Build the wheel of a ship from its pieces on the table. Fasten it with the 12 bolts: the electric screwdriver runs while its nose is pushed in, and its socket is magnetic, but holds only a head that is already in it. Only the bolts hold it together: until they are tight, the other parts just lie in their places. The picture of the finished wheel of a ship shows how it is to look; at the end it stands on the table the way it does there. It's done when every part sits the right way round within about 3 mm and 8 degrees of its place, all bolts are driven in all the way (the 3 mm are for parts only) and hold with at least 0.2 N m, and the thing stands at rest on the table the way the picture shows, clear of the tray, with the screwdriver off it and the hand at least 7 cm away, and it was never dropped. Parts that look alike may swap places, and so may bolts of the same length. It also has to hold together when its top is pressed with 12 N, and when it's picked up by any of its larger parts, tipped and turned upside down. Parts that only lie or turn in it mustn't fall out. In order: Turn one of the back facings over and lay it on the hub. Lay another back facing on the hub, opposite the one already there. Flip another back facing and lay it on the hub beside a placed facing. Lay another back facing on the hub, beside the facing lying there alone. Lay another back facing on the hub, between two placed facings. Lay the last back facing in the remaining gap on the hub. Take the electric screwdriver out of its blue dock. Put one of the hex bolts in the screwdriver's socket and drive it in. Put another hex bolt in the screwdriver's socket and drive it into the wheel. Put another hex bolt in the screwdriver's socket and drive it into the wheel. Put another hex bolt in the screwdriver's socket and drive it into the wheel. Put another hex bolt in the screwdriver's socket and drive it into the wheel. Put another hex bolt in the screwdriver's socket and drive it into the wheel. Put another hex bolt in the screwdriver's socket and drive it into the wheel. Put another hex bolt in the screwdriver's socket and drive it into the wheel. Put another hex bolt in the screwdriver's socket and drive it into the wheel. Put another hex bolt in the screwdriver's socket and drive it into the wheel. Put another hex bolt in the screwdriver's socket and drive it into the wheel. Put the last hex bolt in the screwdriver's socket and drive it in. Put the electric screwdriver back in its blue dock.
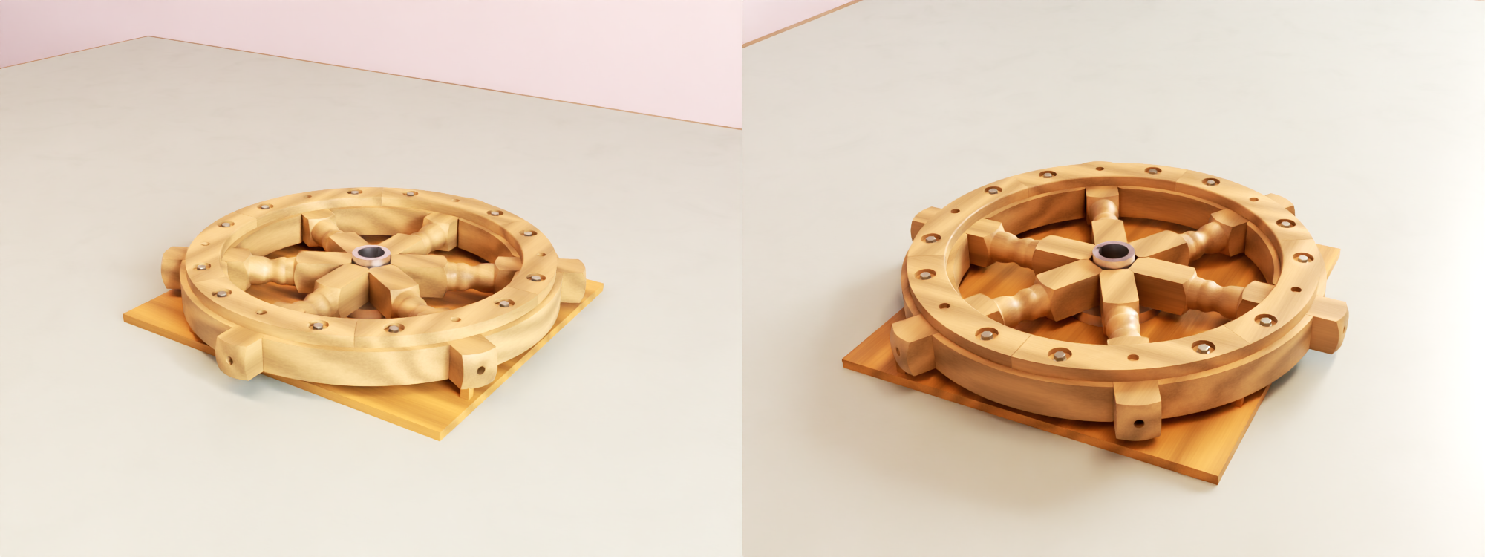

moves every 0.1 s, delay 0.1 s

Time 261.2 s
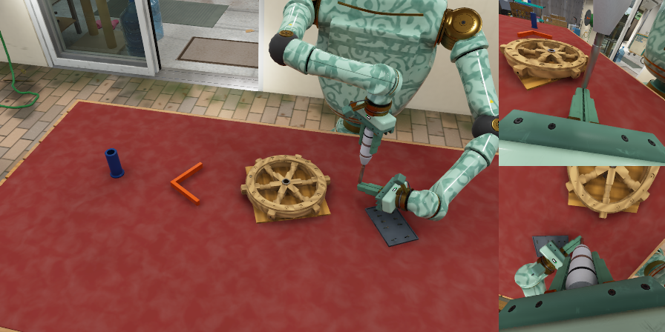C543 R587694480496600494458504591037e525638521 L583735477427528562565499576001e673686489

R499498500500526500500
R499499500500526500500
R500498499499526500500e501508500
R501498500499526501500
R501499500499525501500
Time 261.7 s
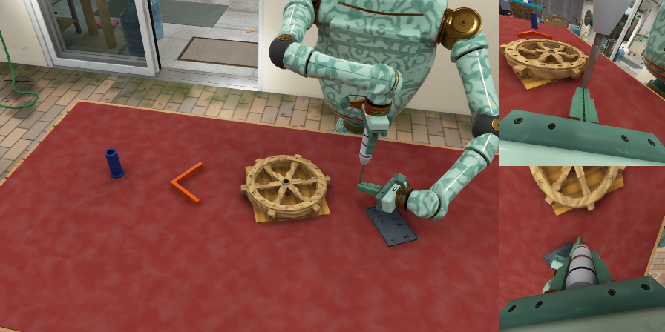C543 R587694478494600497505503600037e526641521 L583735476427527562565499576001e673686489

R500499501499522500500
R499498501499504500500
R499498501499484500500
R500499500499474501500
R500499500499473501500
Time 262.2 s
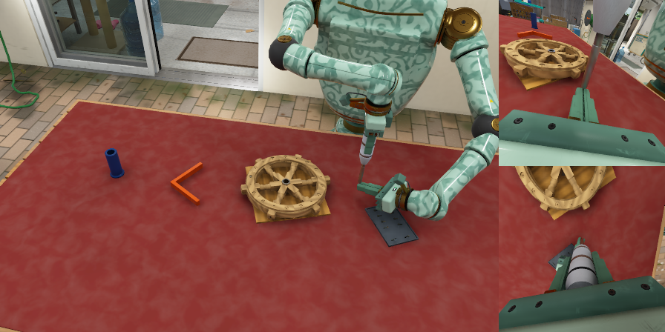C543 R587694478494600497511503599037e525642521 L583735477427527562565499576001e673686489

R501499500499472501500
R501499500499472500500
R500498500499472500500
R499498500499472500500e499498500
R499498500499473500500
